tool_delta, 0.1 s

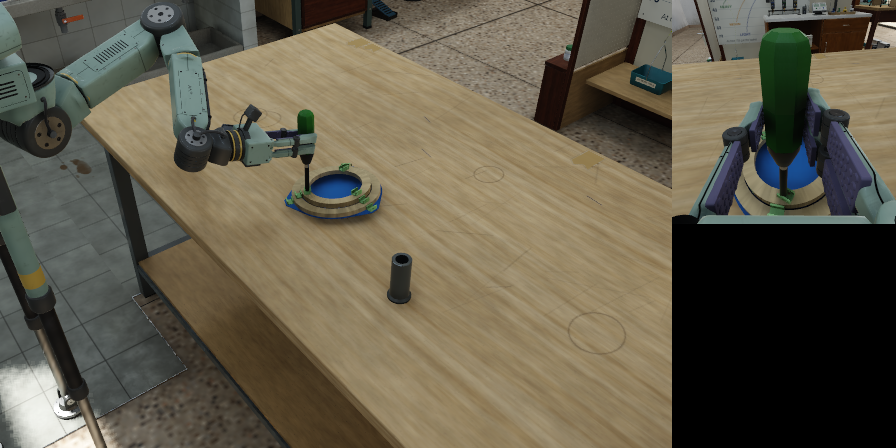R -71 751 1240, 86 19 48, 48 3 -88, 33. Base. Camera 927, 0 62 78, 100 0 0

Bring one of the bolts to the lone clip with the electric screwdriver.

R496498501499500496486 B500500500
